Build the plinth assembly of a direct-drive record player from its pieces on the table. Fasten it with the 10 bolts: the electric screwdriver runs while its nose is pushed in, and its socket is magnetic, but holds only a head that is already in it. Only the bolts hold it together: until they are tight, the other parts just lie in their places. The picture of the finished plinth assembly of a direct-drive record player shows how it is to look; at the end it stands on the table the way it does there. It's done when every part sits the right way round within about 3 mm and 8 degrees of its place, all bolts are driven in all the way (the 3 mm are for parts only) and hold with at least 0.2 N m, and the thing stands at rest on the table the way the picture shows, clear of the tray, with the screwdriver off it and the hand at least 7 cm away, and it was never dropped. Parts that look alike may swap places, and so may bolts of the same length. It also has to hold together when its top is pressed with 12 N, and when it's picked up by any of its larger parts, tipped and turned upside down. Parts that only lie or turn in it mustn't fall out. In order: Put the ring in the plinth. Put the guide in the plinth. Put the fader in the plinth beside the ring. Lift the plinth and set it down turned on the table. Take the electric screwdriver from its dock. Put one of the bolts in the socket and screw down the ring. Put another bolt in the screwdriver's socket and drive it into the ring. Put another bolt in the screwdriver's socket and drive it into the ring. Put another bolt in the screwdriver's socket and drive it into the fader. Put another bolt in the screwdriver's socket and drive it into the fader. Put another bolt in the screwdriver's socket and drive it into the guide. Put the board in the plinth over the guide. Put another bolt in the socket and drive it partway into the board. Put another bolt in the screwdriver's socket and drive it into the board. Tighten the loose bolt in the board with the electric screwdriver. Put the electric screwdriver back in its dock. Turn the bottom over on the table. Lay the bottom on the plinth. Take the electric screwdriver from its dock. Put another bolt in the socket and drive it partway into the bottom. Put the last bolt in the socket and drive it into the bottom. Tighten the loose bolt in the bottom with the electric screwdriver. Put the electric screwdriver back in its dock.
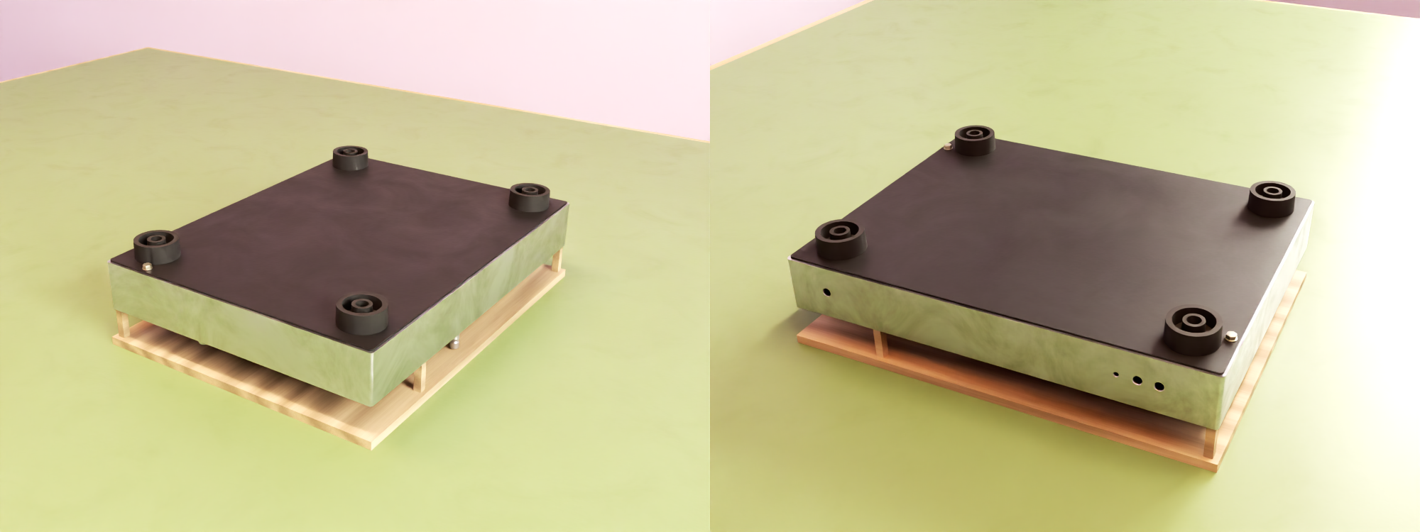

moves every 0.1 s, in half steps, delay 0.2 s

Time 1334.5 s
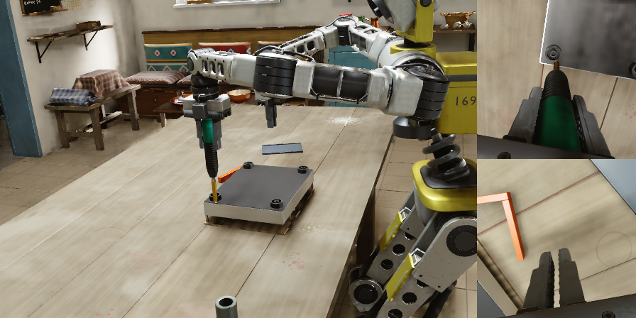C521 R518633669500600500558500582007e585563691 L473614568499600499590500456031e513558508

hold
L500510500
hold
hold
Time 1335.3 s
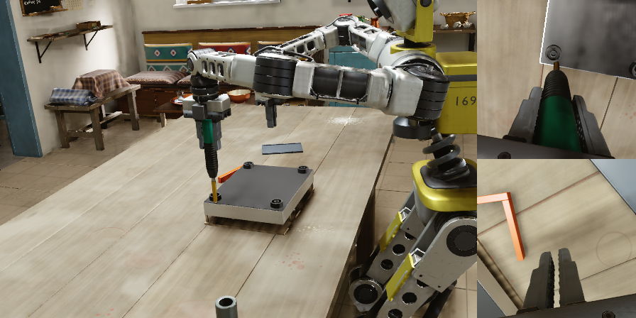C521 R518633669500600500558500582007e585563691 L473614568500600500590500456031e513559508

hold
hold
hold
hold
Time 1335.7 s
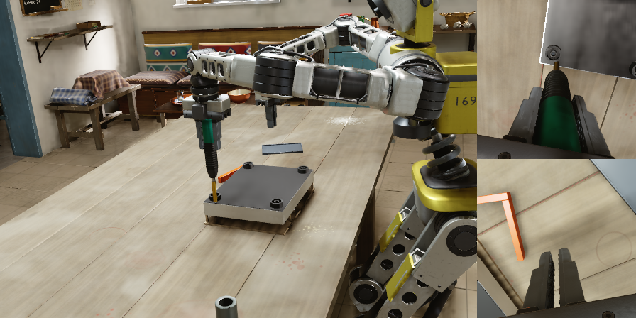C521 R518633669500600500558500582007e585563691 L473614568500600499590500456031e513559508

hold
hold
hold
hold
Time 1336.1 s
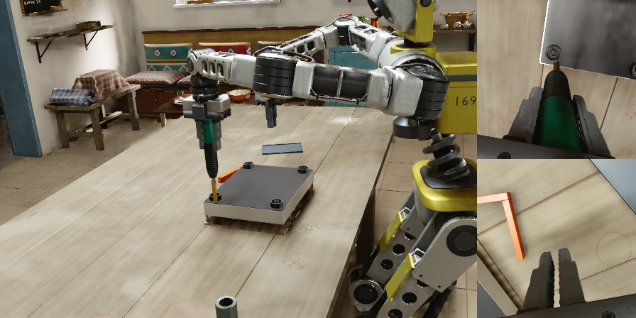C521 R518633669500600500558500582007e585563691 L473614568500600499590500456031e513559508

hold
hold
hold
hold
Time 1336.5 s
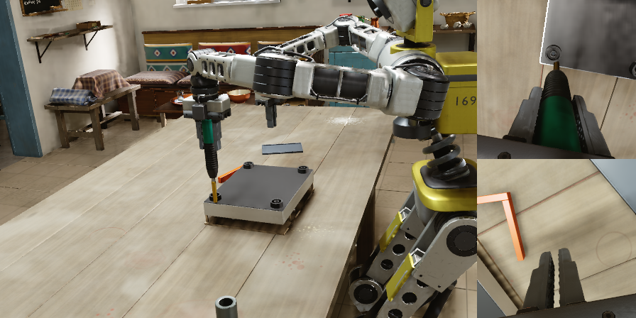C521 R518633669500600500558500582007e585563691 L473614568500600499590500456031e513559508

hold
hold
hold
hold
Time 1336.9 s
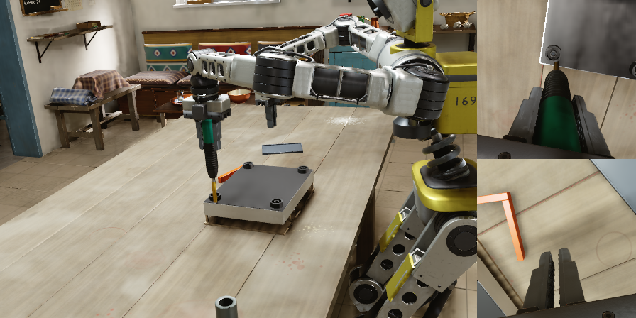C521 R518633669500600500558500582007e585563691 L473614568500600499590500456031e513559508

hold
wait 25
L500508500
L500510500
hold
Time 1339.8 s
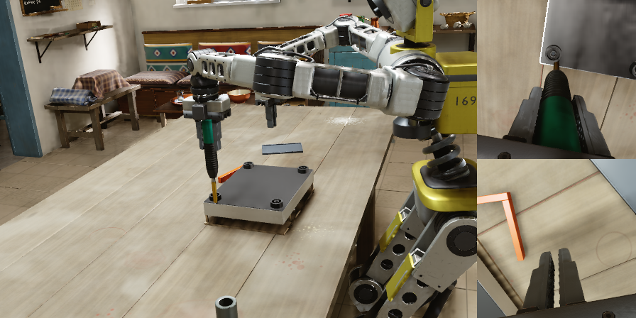C521 R518633669500600500558500582007e585563691 L473614568500600499590500456031e513559508

hold
hold
hold
hold
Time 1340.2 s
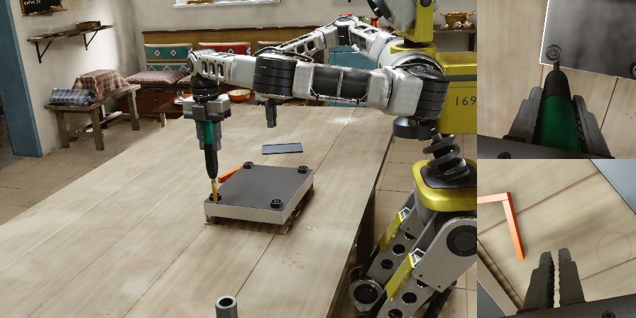C521 R518633669500600500558500582007e585563691 L473615568500600500590500456031e513559508

hold
hold
hold
hold
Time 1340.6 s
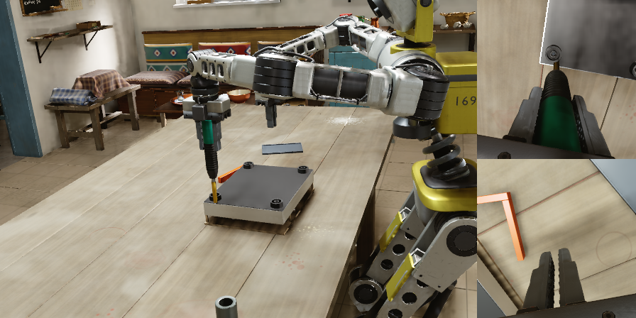C521 R518633669500600500558500582007e585563691 L473615568500600500590500456031e513559508

hold
hold
L500504500500498500500
L500498500500494500500
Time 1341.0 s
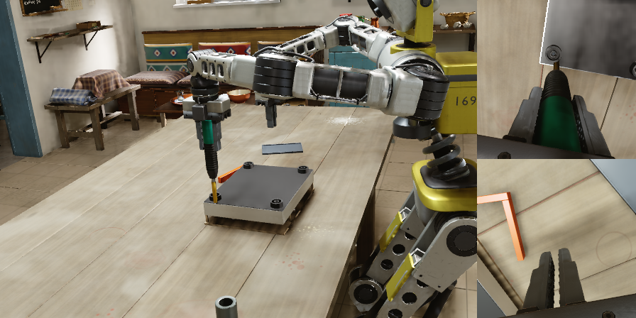C521 R518633669500600500558500582007e585563691 L473615568500600500590500456031e513559508

L501494498500494500500
L501490498
L500482500
L502474501
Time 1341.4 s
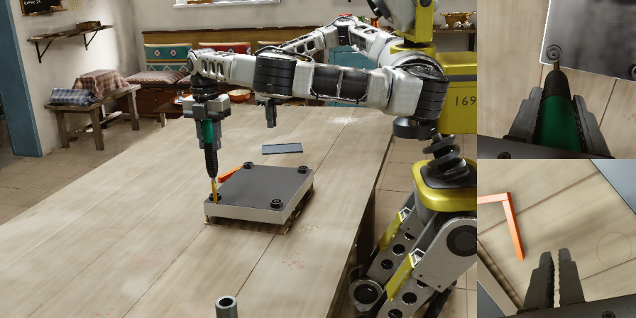C521 R518634669500600500558499582007e585563691 L473614568500600500591500459031e513558508

L501482503
hold
L500496500
hold
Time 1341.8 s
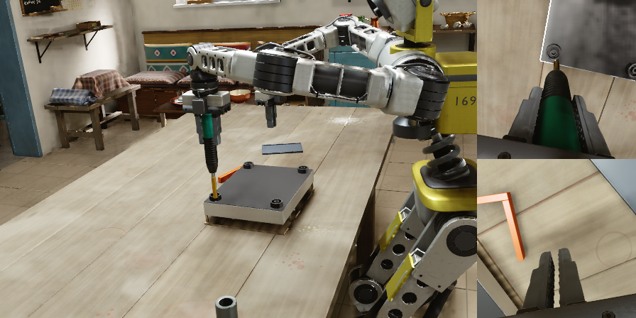C521 R518633669500600500558500582007e585563691 L473611568500600499591500459031e513557508

hold
hold
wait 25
L502494501
L504480502
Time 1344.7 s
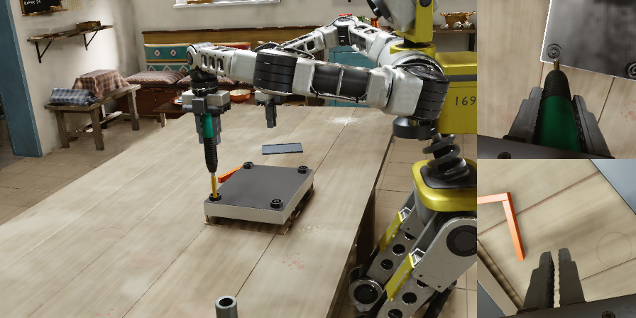C521 R518634669500600500558499582007e585563691 L473611568500600499591500459031e513557508

L512468508502502501500
L532468526502508501500
L551474542500516500500
L566476552498520499500
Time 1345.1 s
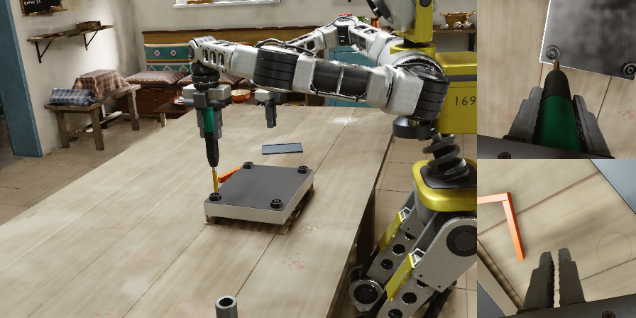C521 R518633669500600500558499582007e585563691 L476606570499600500590501456031e514554509

L571476554500520500500e506476525
L573480555500520500500
L573486555500520500500
L573492555501520498500
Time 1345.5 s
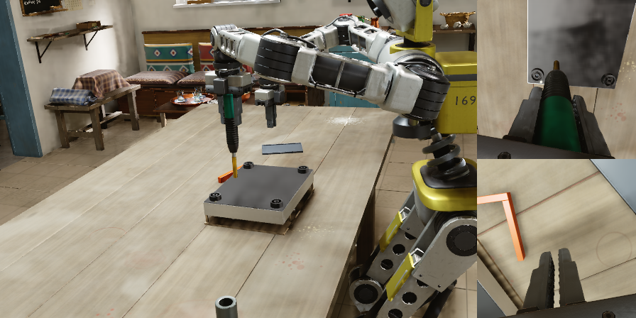C521 R518633669500600500558500582007e585563691 L491601582499600500582501443031e515550514

L573494555501520498500
L573498555500522500500
L575500556500522500500
L575502556500520500500
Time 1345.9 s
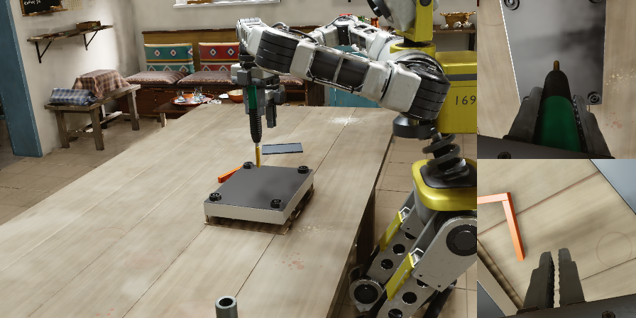C521 R518634669500600500558499582007e585563691 L507600594500600500572500431031e517548523

L574504558500520500500
L572510557500520500500
L570516554500520500500
L562516547501518498500
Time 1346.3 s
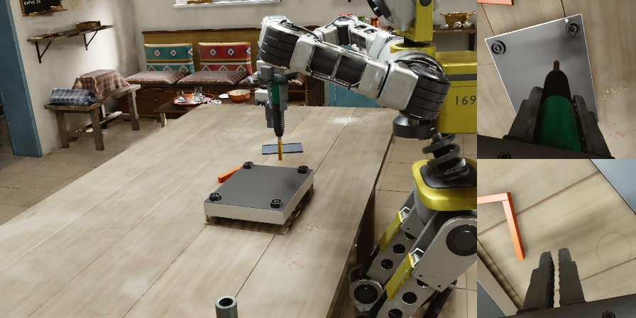C521 R518634669500600500558499582007e585563691 L522601605499600500562500422031e519548531

L552512540501514498500e519500543
L536514526500510500500
L520518514
L508522506500502500500
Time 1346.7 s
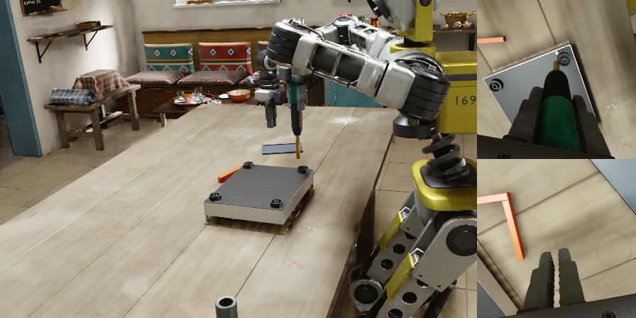C521 R518634669500600500558499582007e585563691 L535606615500600499552500414031e524549544

L503522504
L502518501
L500512500
L500506500
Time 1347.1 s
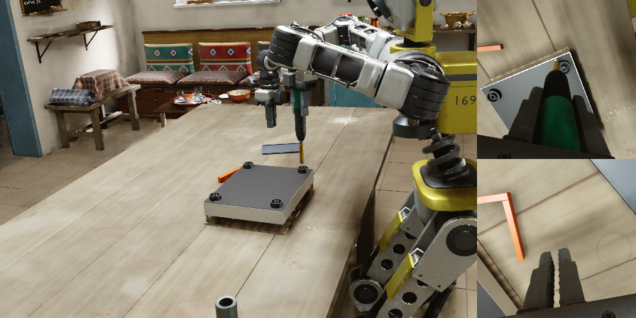C521 R518634669500600500558500582007e585563691 L536611616500600499551500414031e524551545

hold
hold
hold
hold
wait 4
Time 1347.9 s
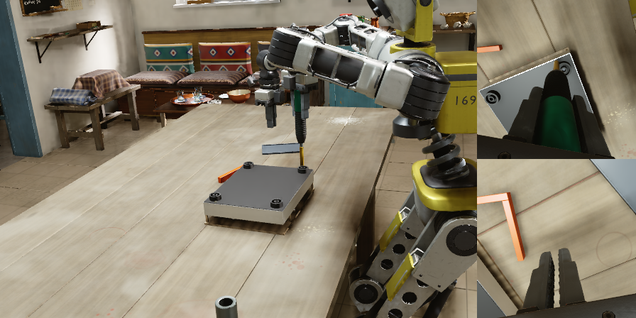C521 R518634669500600500558500582007e585563691 L536612616500600499551500414031e524552545

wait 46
L499502502
L499504502
L500504500
L500502500
L498502499
L498502499
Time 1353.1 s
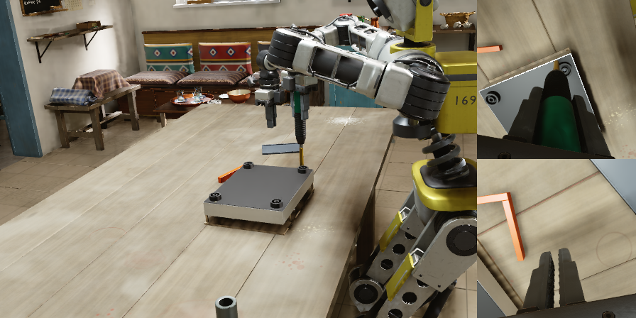C521 R518634669500600500558500582007e585563691 L536613616500600499551500414031e523552546

L498500499
hold
L499502497
hold
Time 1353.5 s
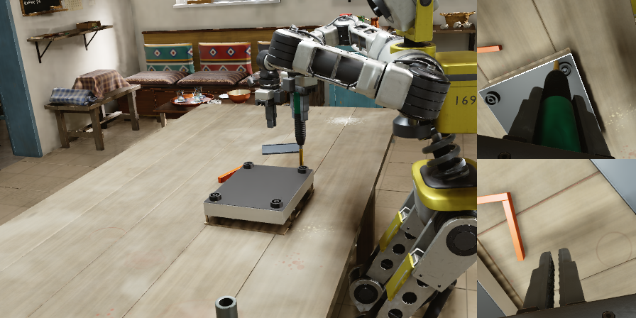C521 R518633669500600500558500582007e585563691 L536613616500600500551500414031e523553546

L503502499
hold
L504500502
L501500503500494500500
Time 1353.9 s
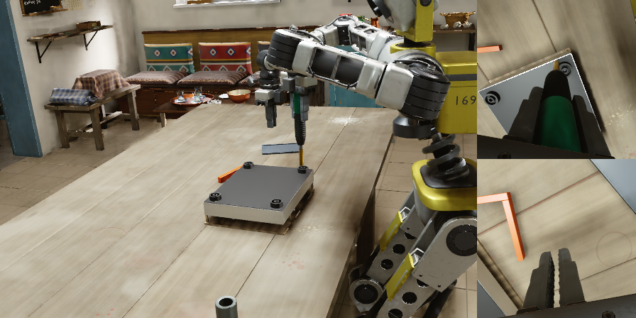C521 R518634669500600500558500582007e585563691 L536613616500600500551500414031e523553545

L500500500500478500500
L498500499502466501500
L498500499502462501500
L497498501500460500500
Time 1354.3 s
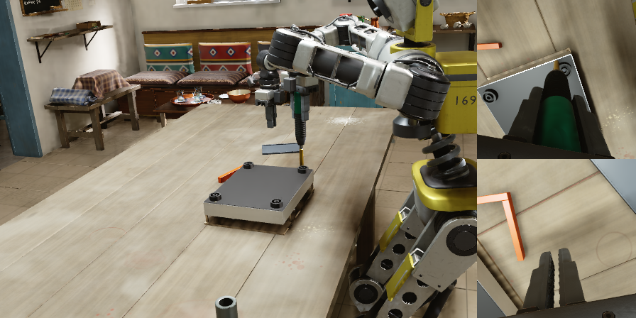C521 R518634669500600500558499582007e585563691 L536613616499600499557500418031e524552546

L497498501500460500500
L499498502500462500500
L500500500502462501500
L500500500502462501500
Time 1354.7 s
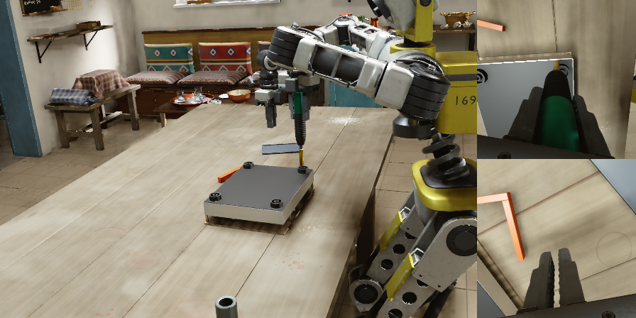C521 R518634669500600500558500582007e585563691 L536613616500600499581500441031e524551546

L500498500500462500500
L499496502500462500500
L500496500499462502500
L500494500501462503500
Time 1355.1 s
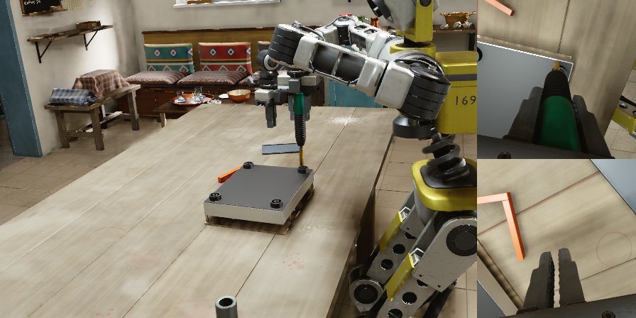C521 R518634669500600500558500582007e585563691 L536614616500600499594500467031e524550546

L500496500502462501500
L497496501500462500500
L497498501500462500500
L500498500501470503500
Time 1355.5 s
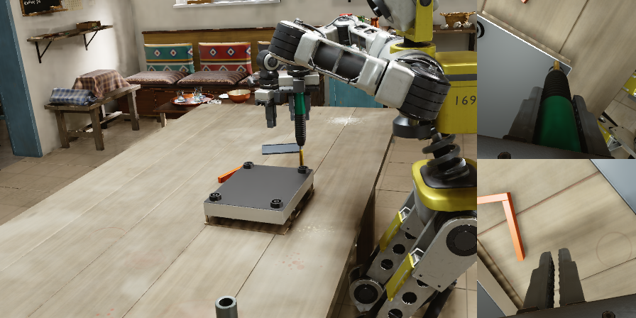C521 R518633669500600500558500582007e585563691 L536614616500600500600500495031e525548546

L500498500501484503500
hold
hold
hold
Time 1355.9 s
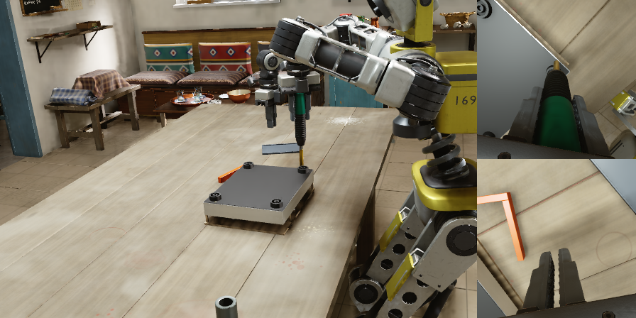C521 R518633669500600500558500582007e585563691 L536614616500600499599500513031e525548546

hold
hold
hold
hold
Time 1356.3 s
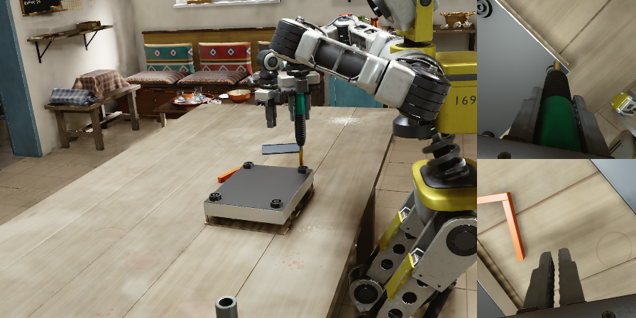C521 R518634669500600500558500582007e585563691 L536614616500600499599500513031e525548546

hold
hold
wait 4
L498502499
L498506499
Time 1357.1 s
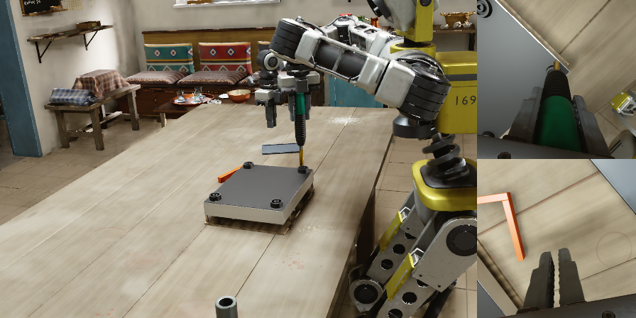C521 R518634669500600500558500582007e585563691 L536614616500600499599500513031e525548546

L497508501
L499510502
hold
hold
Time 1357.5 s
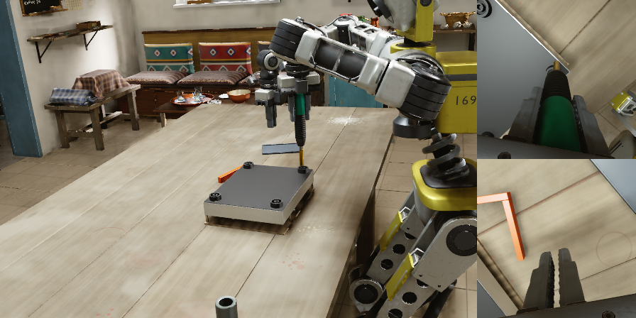C521 R518633669500600500558500582007e585563691 L536614616500600499599500513031e525548546

hold
L497508501
hold
L500508500
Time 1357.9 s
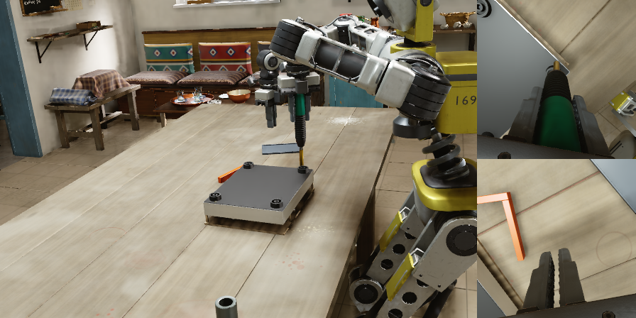C521 R518633669500600500558500582007e585563691 L536614616500600499599500513031e525548546

L500508500
hold
hold
hold
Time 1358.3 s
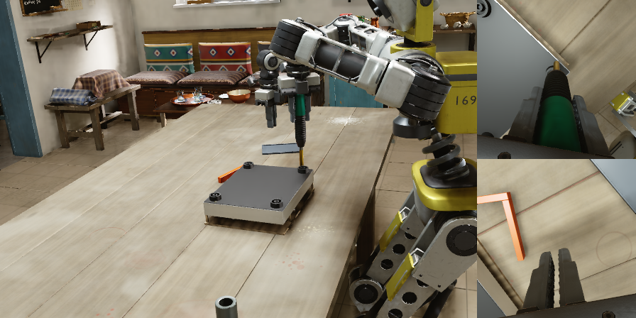C521 R518633669500600500558500582007e585563691 L536615616500600499599500513031e525548546

hold
hold
hold
hold
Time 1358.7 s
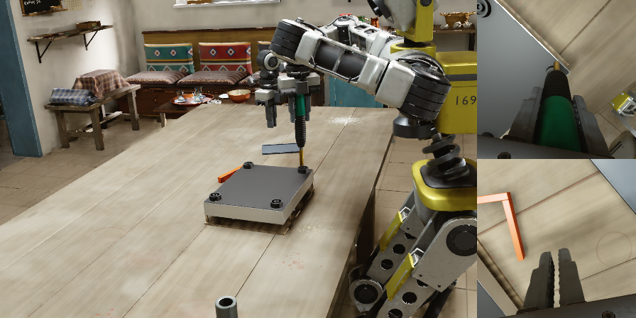C521 R518633669500600500558500582007e585563691 L536615616500600499599500513031e525548546

hold
hold
hold
hold
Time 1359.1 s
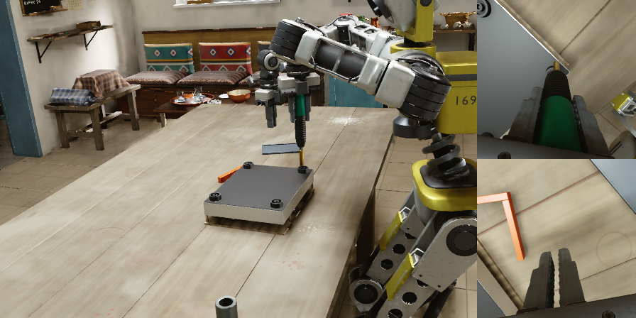C521 R518633669500600500558500582007e585563691 L536615616500600499599500513031e525548546

hold
hold
hold
hold
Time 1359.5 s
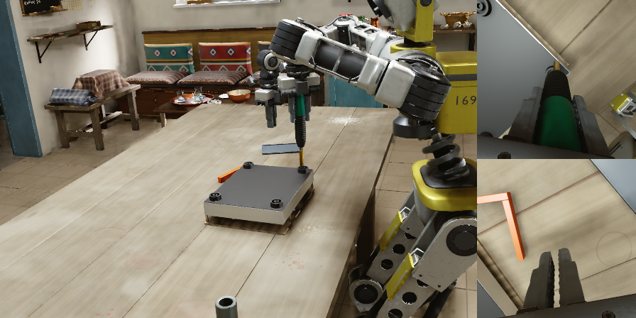C521 R518633669500600500558500582007e585563691 L536615616500600499599500514031e525548546

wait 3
L500502500500496500500
L500498500500492500500
L500492500
L500486500
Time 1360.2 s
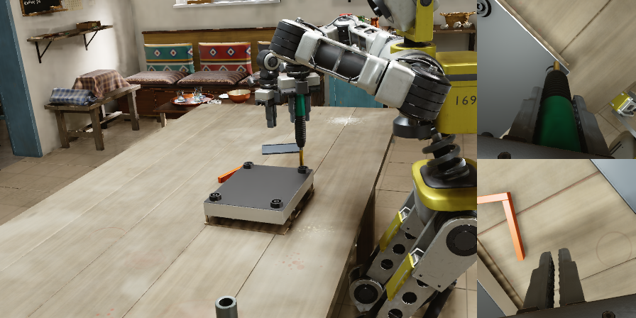C521 R518633669500600500558500582007e585563691 L536614616500600499599500515031e525548546

L500478500
L500478500
L502486501
hold
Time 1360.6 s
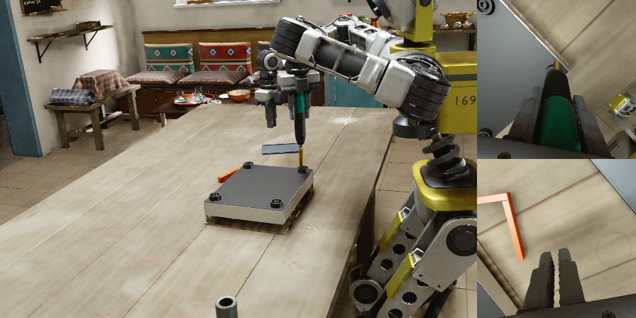C521 R518633669500600500558499582007e585563691 L536611616500600499599500517031e526546546

hold
hold
hold
hold
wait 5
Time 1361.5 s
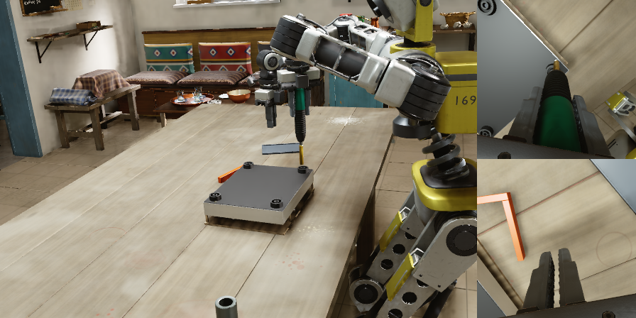C521 R518634669500600500558500582007e585563691 L536611616500600499599500517031e526546546

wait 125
L498496499
L497482496
L492470489500498500500
L475472468500490500500e492478465
L456482443500484500500
L446484427500482500500
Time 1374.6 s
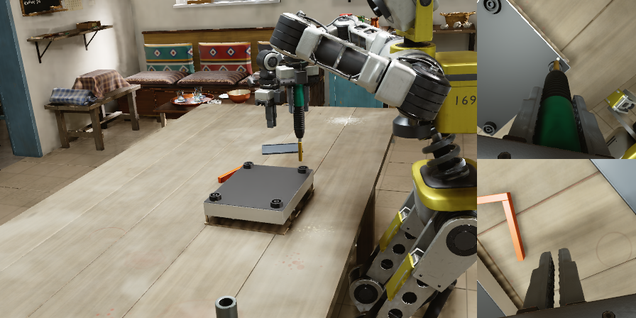C521 R518634669500600500558500582007e585563691 L534606613500600499598500520031e525543542

L444484422500482500500
L443484424500480500500
L442486423500480500500
L442486421499480502500
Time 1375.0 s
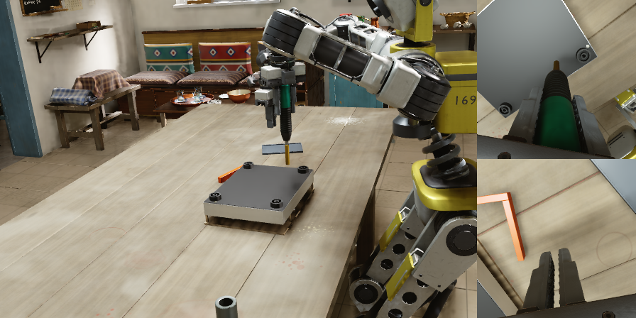C521 R518634669500600500558500582007e585563691 L521603597500600500594500534031e520541525

L443486419497482501500
L448488419498482499500
L451490417500480500500e507496426
L455492414500478500500
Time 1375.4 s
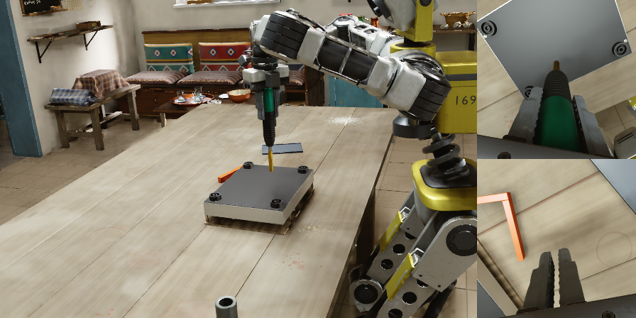C521 R518634669500600500558500582007e585563691 L509601580500600499588500547031e519541509

L457492415500480500500
L459494414500480500500
L461494410500480500500
L466492410500480500500
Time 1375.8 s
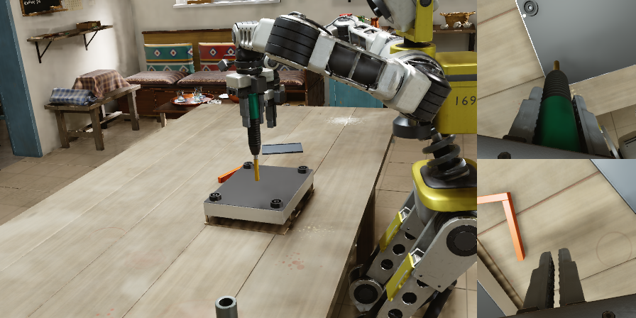C521 R518634669500600500558500582007e585563691 L499600561500600500580500560031e521542492

L467492411497480501500e524504441
L467492411497478501500
L468492409500478500500
L472494406500480500500
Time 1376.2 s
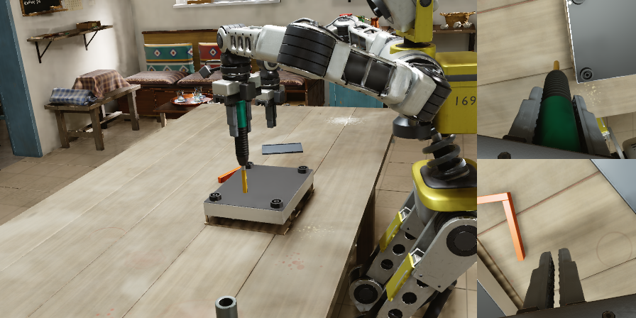C521 R518634669500600500558500582007e585563691 L493599544500600499571500570031e525543481

L473496405500480500500
L476496406500480500500e532512451
L481498406500480500500
L483498407498480499500
